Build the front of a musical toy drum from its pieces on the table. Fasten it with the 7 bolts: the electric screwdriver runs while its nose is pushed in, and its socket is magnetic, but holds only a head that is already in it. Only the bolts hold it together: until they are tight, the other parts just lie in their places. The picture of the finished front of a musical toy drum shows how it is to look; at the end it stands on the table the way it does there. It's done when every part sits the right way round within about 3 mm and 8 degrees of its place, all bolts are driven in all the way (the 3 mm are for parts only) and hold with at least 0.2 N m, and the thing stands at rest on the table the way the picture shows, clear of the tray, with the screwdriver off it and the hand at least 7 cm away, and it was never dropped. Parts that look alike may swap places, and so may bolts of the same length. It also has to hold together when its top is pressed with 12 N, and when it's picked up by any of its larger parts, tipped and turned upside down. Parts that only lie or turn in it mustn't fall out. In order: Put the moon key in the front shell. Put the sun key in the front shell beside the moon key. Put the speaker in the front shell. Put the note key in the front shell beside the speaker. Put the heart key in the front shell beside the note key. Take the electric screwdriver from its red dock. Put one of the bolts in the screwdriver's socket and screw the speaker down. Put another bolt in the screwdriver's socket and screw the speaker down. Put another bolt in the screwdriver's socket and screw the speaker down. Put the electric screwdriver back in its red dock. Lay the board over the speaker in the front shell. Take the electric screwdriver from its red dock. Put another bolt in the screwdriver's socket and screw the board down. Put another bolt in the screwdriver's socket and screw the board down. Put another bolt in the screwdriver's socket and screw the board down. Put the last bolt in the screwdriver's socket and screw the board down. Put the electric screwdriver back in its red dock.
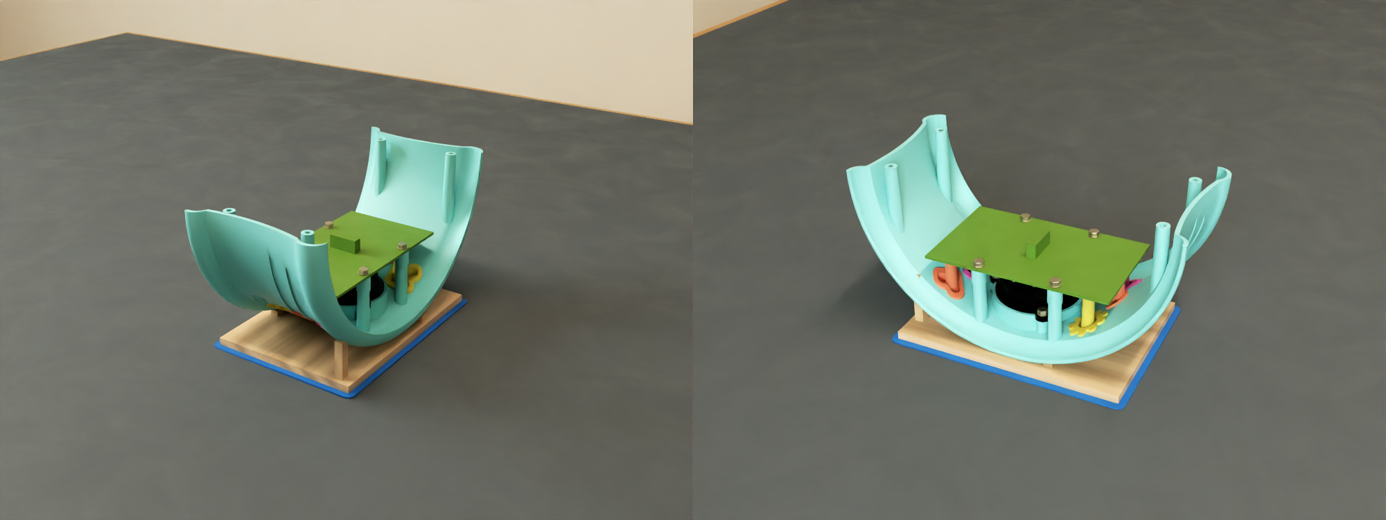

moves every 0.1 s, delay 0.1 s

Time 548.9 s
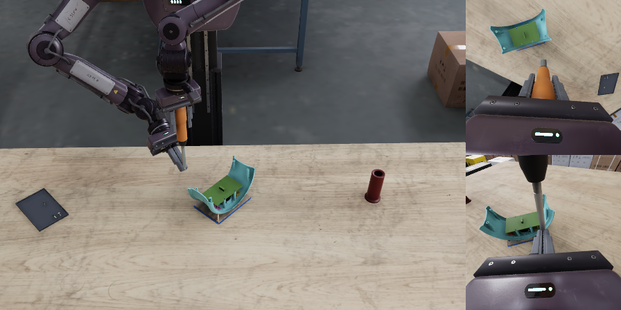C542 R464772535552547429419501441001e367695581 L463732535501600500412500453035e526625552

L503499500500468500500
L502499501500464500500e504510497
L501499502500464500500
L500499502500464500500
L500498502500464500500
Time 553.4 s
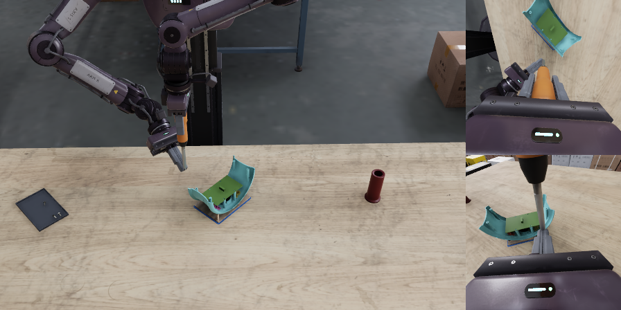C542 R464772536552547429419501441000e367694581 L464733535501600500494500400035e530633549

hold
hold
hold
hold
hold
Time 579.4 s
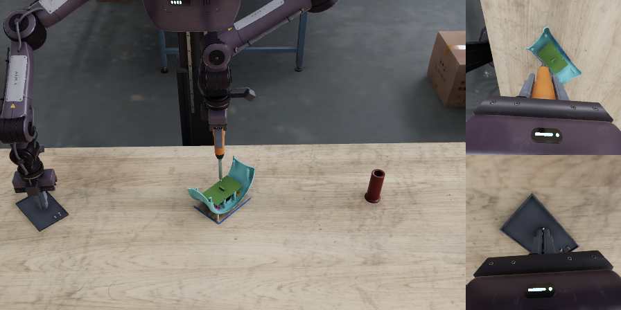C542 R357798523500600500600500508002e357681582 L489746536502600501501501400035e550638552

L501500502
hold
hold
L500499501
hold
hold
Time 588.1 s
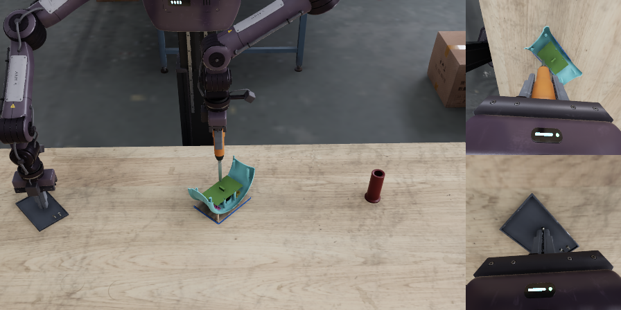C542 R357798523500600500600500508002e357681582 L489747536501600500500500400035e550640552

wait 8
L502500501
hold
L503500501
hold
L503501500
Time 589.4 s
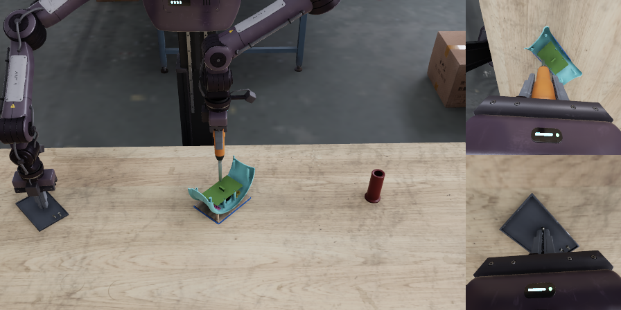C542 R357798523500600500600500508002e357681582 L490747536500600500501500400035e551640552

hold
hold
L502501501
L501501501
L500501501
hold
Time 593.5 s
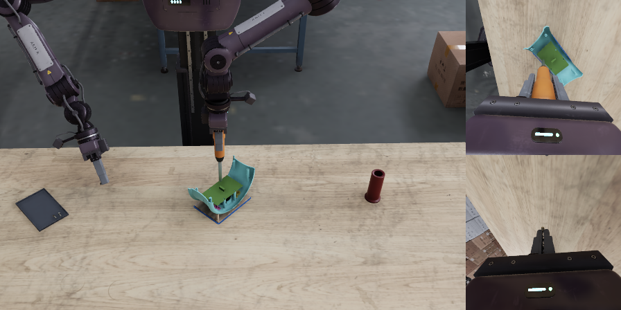C542 R411776527536575445478565573002e344671600 L489748536501600501501501400035e550640551

R540496506472473516500
R541496506470474517500
R542497506470476517500
R542496506469478519500
R542496505468480520500e524530484
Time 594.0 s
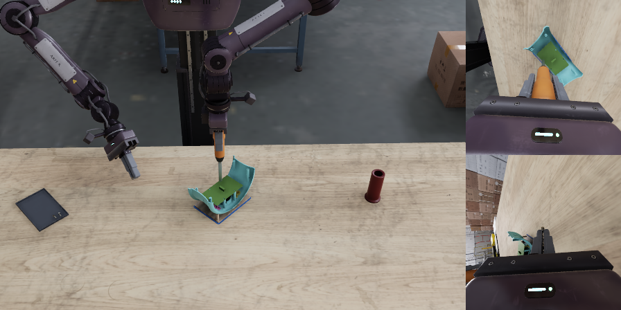C542 R431775530546556431436575518002e349681596 L489749536501600501501501400035e550640551

R541497506468482521500 L501503501
R539497507467485522500
R537496508468487521500
R536495508470488519500 L501503501
R530495507475491516500
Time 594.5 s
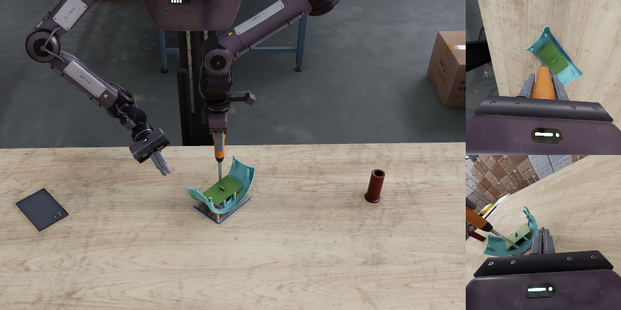C542 R455773533554528420416530454002e368701589 L489749536501600501501501400035e550640551

R523496505481493513500e521515493 L500503500
R516498503487495509500
R510499501493497505500
R505499501497498502500 L500503501
R501499501 L501503502
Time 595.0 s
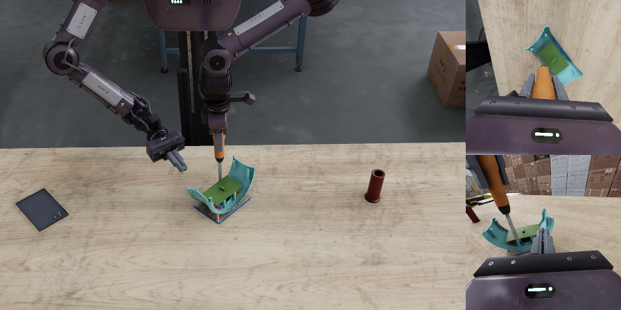C542 R464772535558517420419501442002e375706587 L489749536501600501501501400035e550641551

hold
hold
hold
hold
L501503501
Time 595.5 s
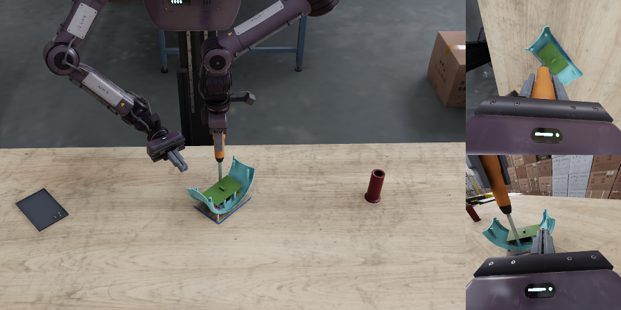C542 R464772535558516420419501441002e374706587 L489749536501600501501501400035e550641551

hold
hold
L501503501
hold
hold
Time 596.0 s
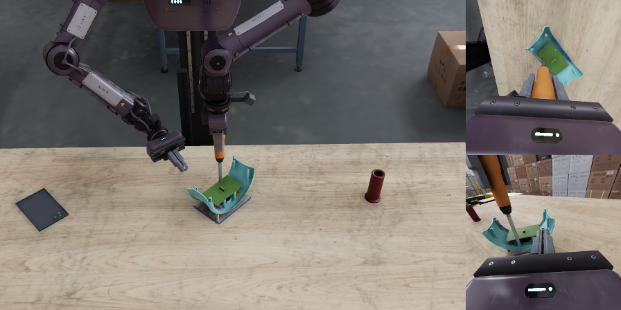C542 R464772535558516420419501441002e374706587 L489749536501600501501501400035e550641551

L501503501
hold
hold
hold
hold
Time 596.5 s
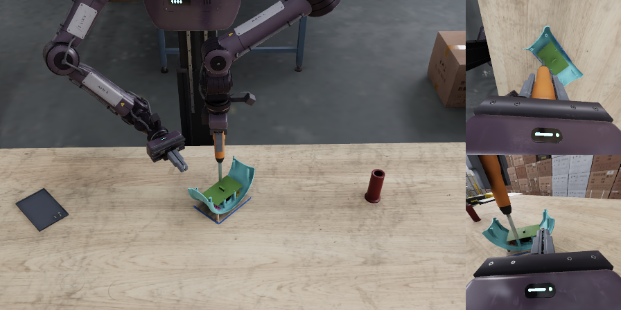C542 R464772535558517420419501441002e374706587 L489749536501600501501501400035e550641551

hold
hold
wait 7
L501495501500497500500
L501484502500493500500
L501483502499494500500e502490502
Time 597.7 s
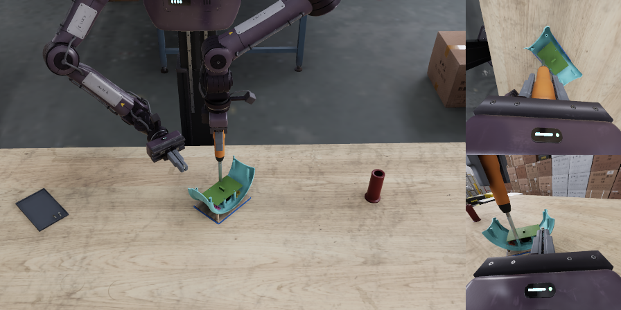C542 R464772535558517420419501441002e374706587 L490747536501600501506501400035e551640552

hold
hold
hold
hold
hold
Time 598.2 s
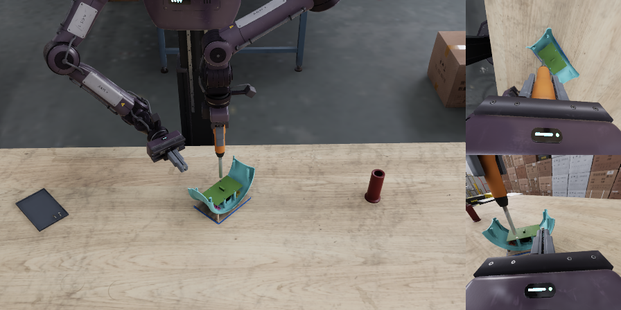C542 R464772535558517420419501441002e375706587 L490744536501600500508500400035e551638552

hold
hold
hold
hold
L501498501
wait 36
L500497501
L500493501500502500500
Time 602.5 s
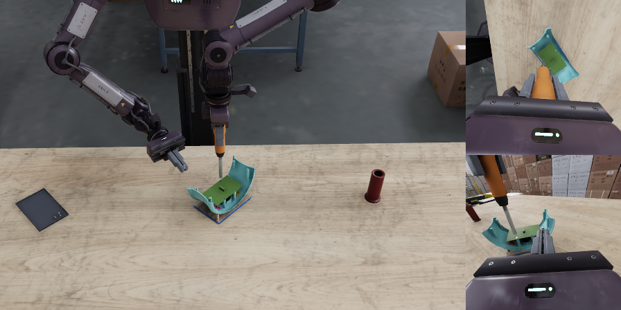C542 R464772535558517420419501441002e375706588 L490744536501600500508500400035e552638552

L497488500500504500500
L488482499500504500500
L478476499500504500500
L468472498
L462472499e469487496
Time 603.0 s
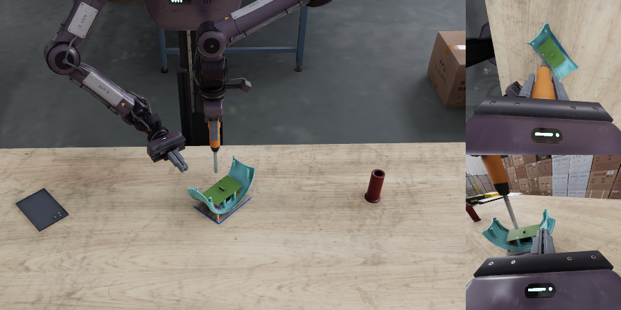C542 R464772535558517420419501441002e375706588 L483735535501600500501500400035e545633551

L460473500
L463476500
L470485500500500501500
L480495500
L491502500
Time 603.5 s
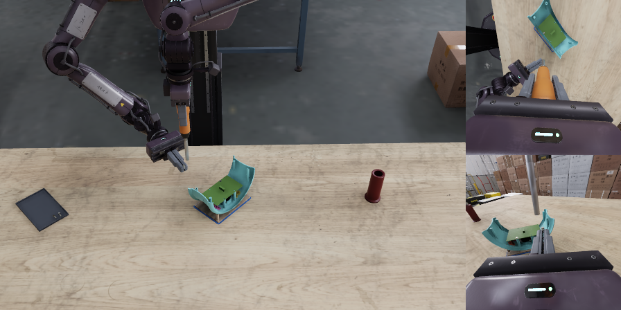C542 R464772535558516420419501441002e374706587 L463725535501600500501500400035e530629550

L498505501
L501503501
hold
hold
hold
hold
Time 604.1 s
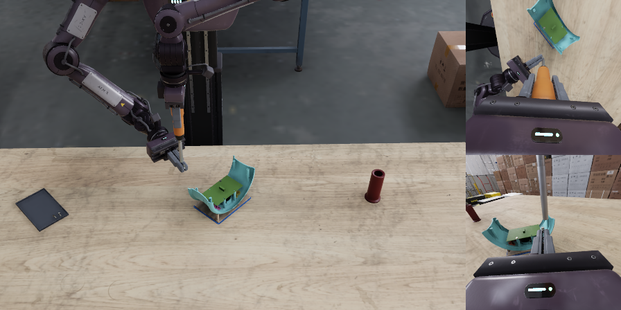C542 R464772535558517420419501441002e374706587 L462727534500600500501500400035e529631550

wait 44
L502499502
L502500502
L503502503
L504505504
L504507504
L503506502
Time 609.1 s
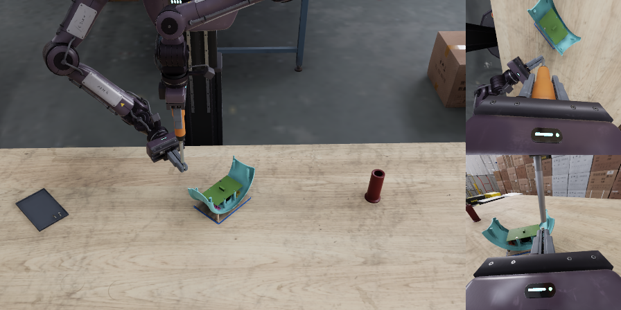C542 R464772535558517420419501441002e374706587 L463728535500600500501500400035e530631549

L502504501
hold
L501500501
L502500500
L502500499
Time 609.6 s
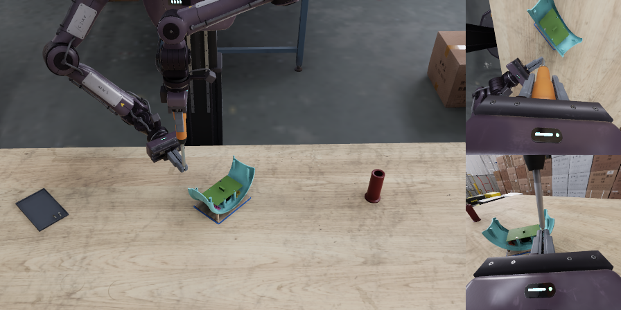C542 R464772535558517420419501441002e374706587 L463731535500600500501500400035e530633549

L502499501
L502499503
L500499504
L499499503500501500500e496497500
L498499502500506500500
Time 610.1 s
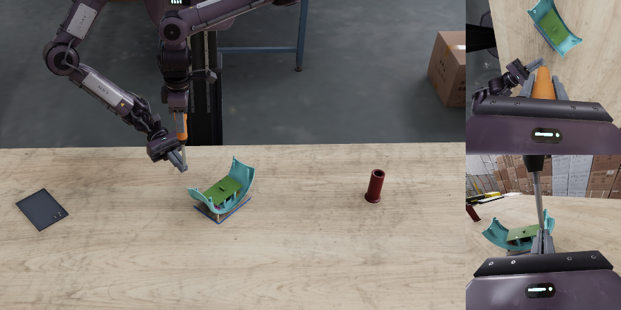C542 R464772535558517420419501441002e374706587 L463731535500600500501500400035e530633549

L498498501501512500500
L499499500501521500500
L501499499501529501500
L503499500500533501500
L504499502500535501500e497489504
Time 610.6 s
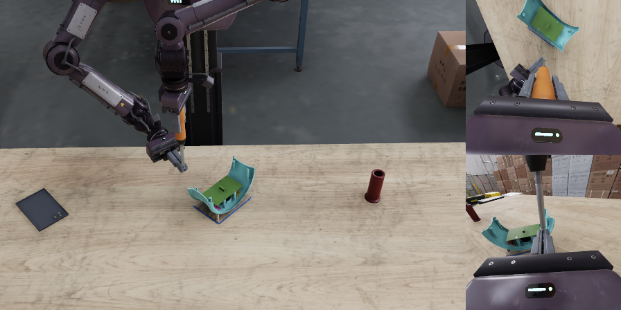C542 R464772535558517420419501441002e375706587 L462731535501600501464501407035e528630550

L503499503500536500500
L501499503500536500500
L500499502500535500500
L500499502500530500500
L500499501500511501500
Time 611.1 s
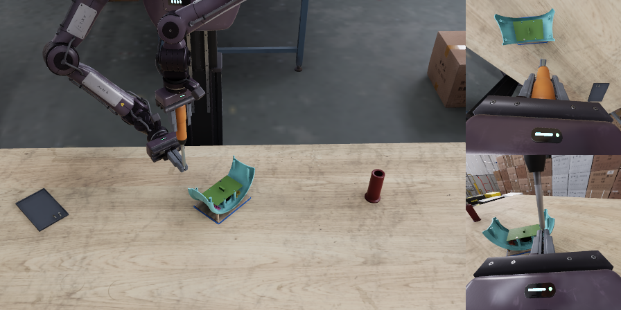C542 R464772535558517420419501441002e374706587 L463731535501600500414501449035e526624552

L501499500501490501500e500502499
L501499501501475501500
L502499502500467500500
L502500503500464500500
L501499502500463500500
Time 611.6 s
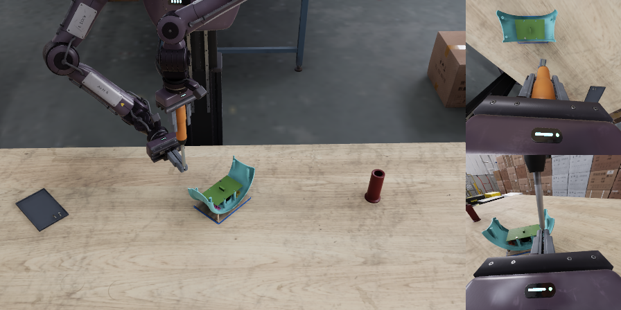C542 R464772535558517420419501441002e374706587 L463731535501600500430501429035e527626551

L501499502500463500500e503510497
L501499502500465501500
L501499502501472500500
L501500501501480500500
hold
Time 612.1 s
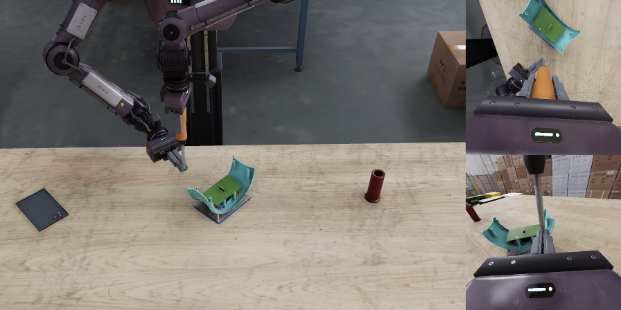C542 R464772535558517420419501441002e374706587 L463732535501600500488500401035e530632549

L501500502500500500500
hold
hold
hold
hold
hold
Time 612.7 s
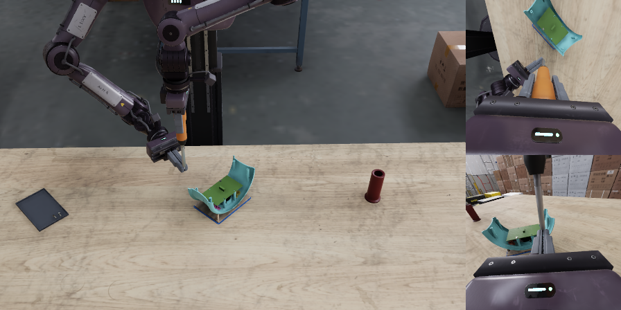C542 R464772535558517420419501441001e375706587 L463732535501600500494500400035e530633549

hold
hold
hold
hold
hold
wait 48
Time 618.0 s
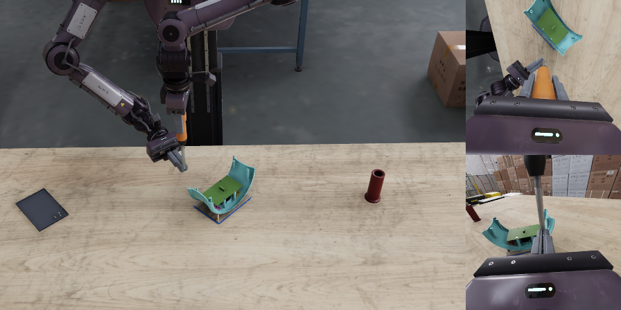C542 R464772535558517420419501441001e375706587 L463732535501600500494500400035e530633549

hold
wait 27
R501499501500500500514
R501499501500500500511
hold
hold
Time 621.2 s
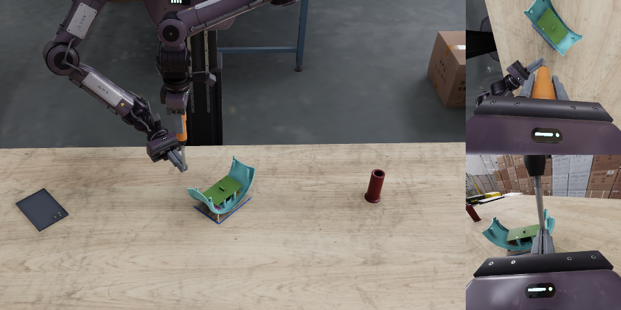C542 R464772535558517420419501441014e374706587 L463732536501600500494501400035e530633549

R501500501 L501498501
L501493501
L502488501
R498499505 L511490496
R494498510 L522496489500499500500
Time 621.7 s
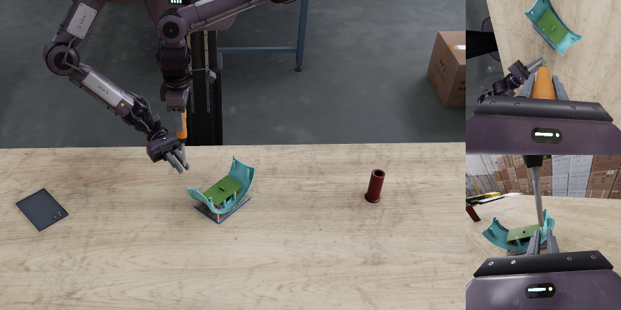C542 R464772535558516420419501441012e375706587 L464730535501600500494501400035e530632549

R486499511505503498500 L534503482500497500500e524499504
R476501509512505495500 L541508478500497500500
R466505500521508490500 L543511476500497501500
R459509489529512486500 L542513476499497500500
R455512484534514484500e468462502 L535515482e517506503
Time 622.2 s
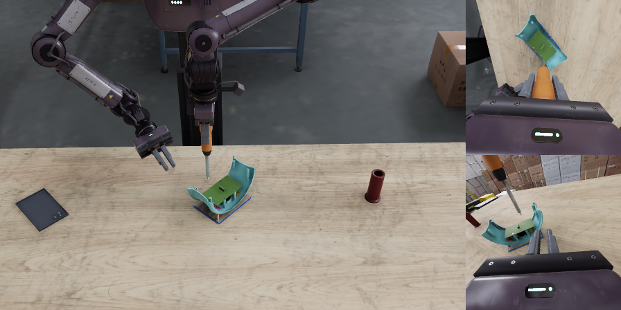C542 R448774537552533421415529457012e362697591 L486735522500600500499500400035e546633552

R454513485536515483500 L526516488500498500500
R453512485535518484500 L515514493
R454511485534520485500 L506510498
R453510485533524487500 L501505501
R451511486532527489500
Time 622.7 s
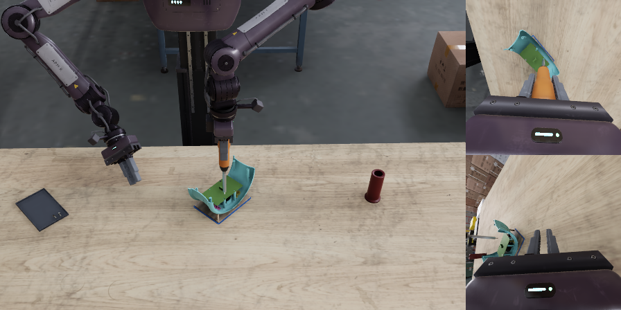C542 R425780528542563435423563511012e350681594 L493742518500600501501501400035e550636552

R452511488531528491500
R454512489530529492500e499488492
R454511488529531494500
R453509487527533496503
R452509488525535498500
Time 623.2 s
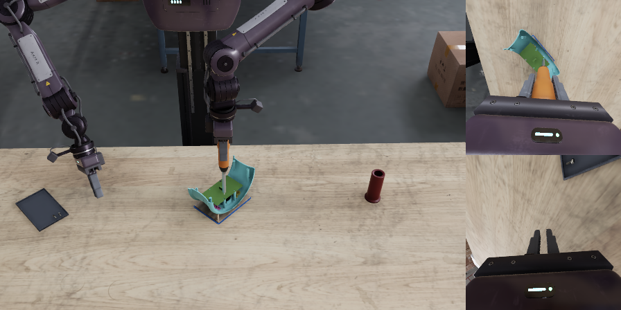C542 R396787520522590462465544583012e347672592 L493742518500600501501501400035e549637552

R452511490523536501500
R454510491521534503500
R457508491519532504503
R465506493516527504495
R475504494513521503500
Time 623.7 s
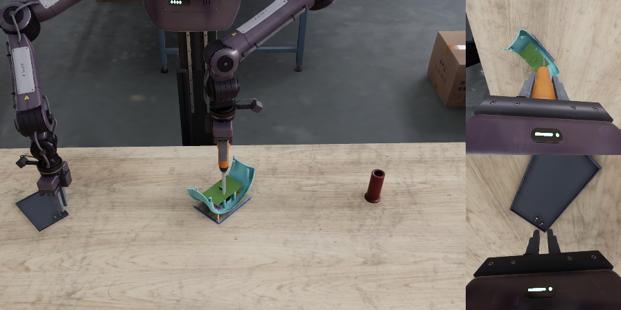C542 R371792514504599490522509597015e356677580 L493742518500600501501501400035e550637552

R484502497509515502500
R491500499505509502500
R496499501502504501500
hold
hold
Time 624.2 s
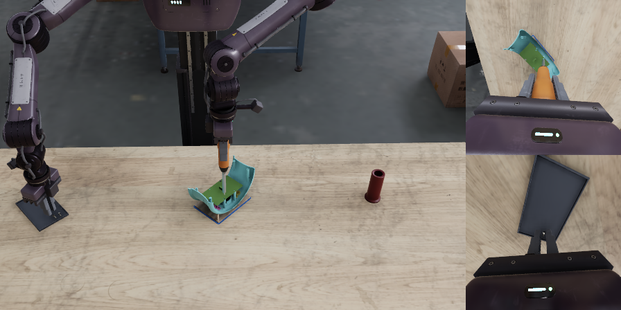C542 R365793513501600499538500593010e361679574 L493742518500600501501501400035e550637552

hold
hold
hold
hold
hold
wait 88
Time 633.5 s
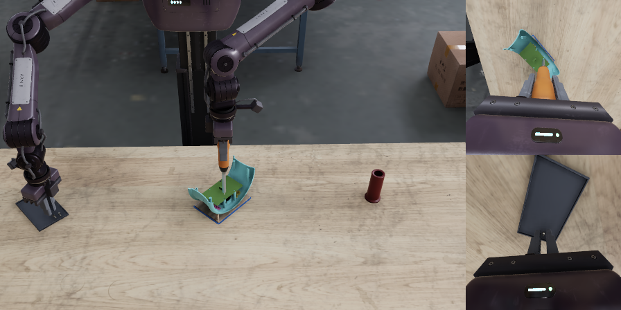C542 R366793513501600499537500593010e361679574 L493742518500600501501501400035e550637552

R501500501
R502504501500502501500
R502508502500503501500
R501509502
R500508502
R500504501
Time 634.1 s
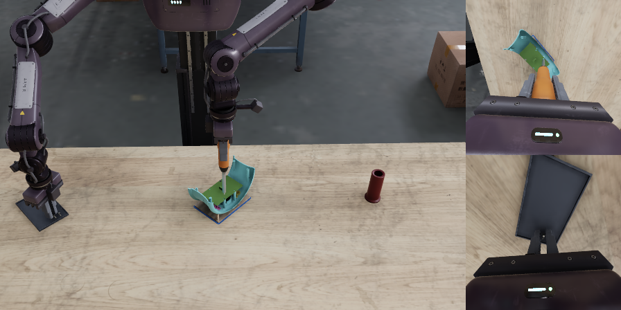C542 R366797513500600499540500592010e364682573 L493742518500600501501501400035e550637552

hold
R501499501
R502500501
hold
hold
R502500501500500500490
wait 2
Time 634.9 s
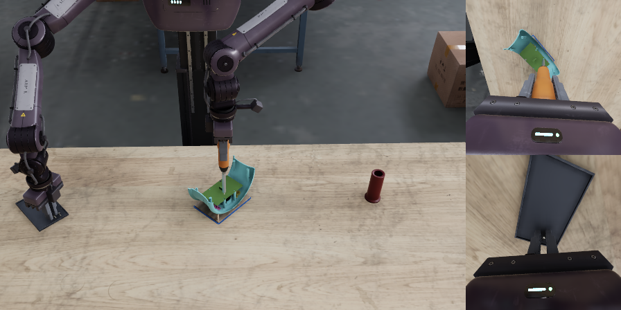C542 R366798513500600499540501592010e365682573 L493742518500600501501501400035e550637552

hold
hold
hold
R501499502
R500496502e502496496
R498493502
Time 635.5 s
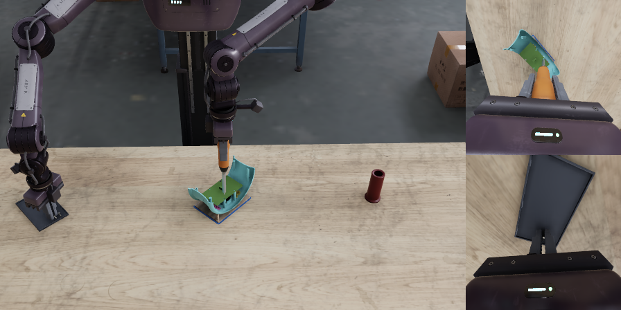C542 R366797513500600499540500592006e364681573 L493742518500600501501501400035e550637552

R493492503
R490496505
R490499505
R493501504
R497503502
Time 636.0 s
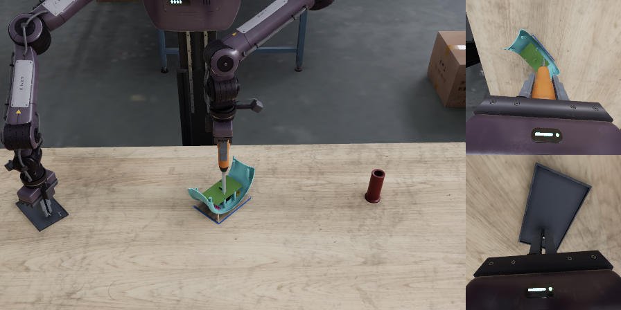C542 R361796514500600499540501592006e362680574 L493742518500600501501501400035e550637552

R501503501500500500515
R502501501500500500505
hold
hold
hold
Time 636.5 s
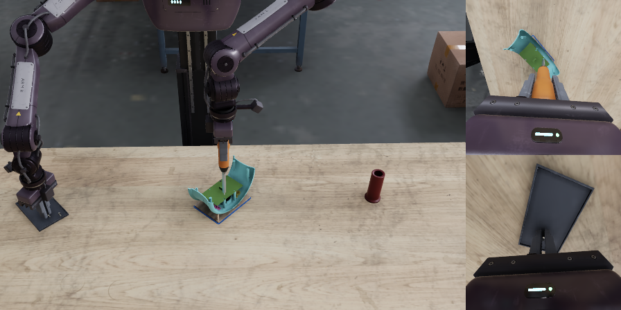C542 R361797514500600499540500592012e363681573 L493742518500600501501501400035e550637552

hold
R501498502
R501494502
R502490501500502500500
R505488499500507500500
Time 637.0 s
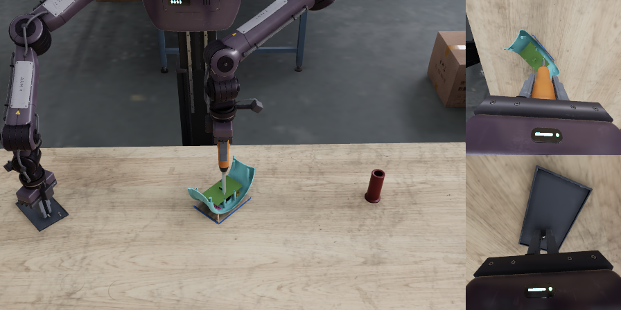C542 R361796514500600499541500591011e362680574 L493742518500600501501501400035e550637552

R507489497500511501503
R509492496500514501500
R509494496500514500500
R506496498500511500495
R503497499500507500500
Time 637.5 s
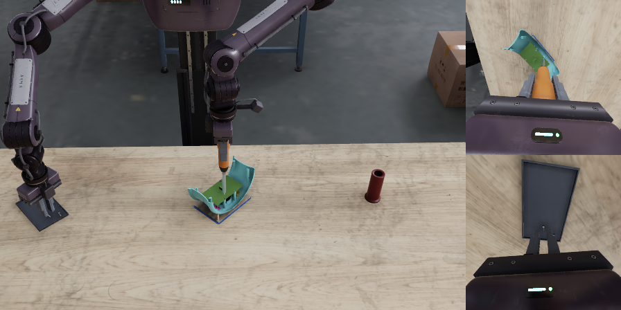C542 R365792511500600499561501579014e363680574 L493742518500600501501501400035e550637552

hold
R501499502500500500504
hold
hold
hold
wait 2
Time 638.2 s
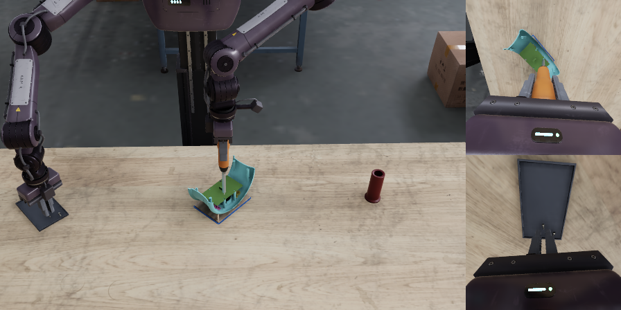C542 R365792511500600500562500578008e363680573 L493742518500600501501501400035e550637552

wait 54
R502500501 L501500501
R502505501499498500500 L501505500
R502509501500496500500 L501508500
R502510502500496500500 L501507501
R502508502 L500504501
R501504502 L500502502
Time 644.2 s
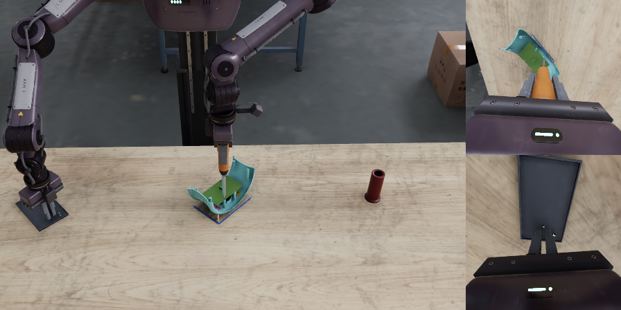C542 R365796511500600500559500581008e365682572 L493745518500600501501501400035e549639551

R501500501 L500501502
L501500502
R501499501 L502500501
R501499502
L501499501
